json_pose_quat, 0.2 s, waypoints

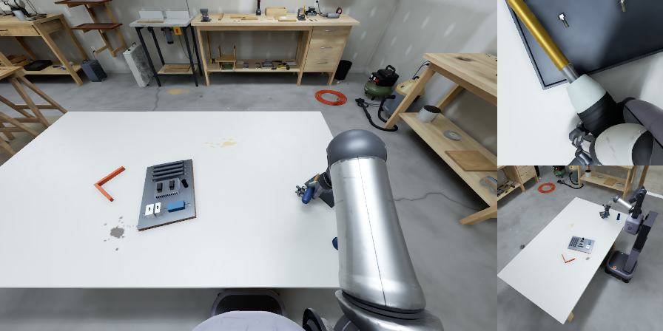R 525 -214 799, 43 79 -44, -37 -29 -88, 0, tips 14 55 98, 17 60 104, 4 32 102, -11 48 102. Base. Head 0 50. Camera 128 -1 1407, 65 0 -76, 0 -100 0
{"arm": {"position": [0.525, -0.214, 0.799], "rotation": [0.524, -0.798, 0.287, -0.079], "gripper": 0.000, "thumb": [0.014, 0.055, 0.098], "index": [0.017, 0.060, 0.104], "middle": [0.004, 0.032, 0.102], "ring": [-0.011, 0.048, 0.102]}, "base": [0.000, 0.000, 0.000], "head": [-0.001, 0.866]}

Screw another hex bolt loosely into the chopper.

{"arm": {"position": [0.526, -0.210, 0.802], "rotation": [0.550, -0.780, 0.284, -0.093], "thumb": [0.015, 0.066, 0.092], "index": [0.017, 0.052, 0.103], "middle": [0.004, 0.029, 0.100]}}
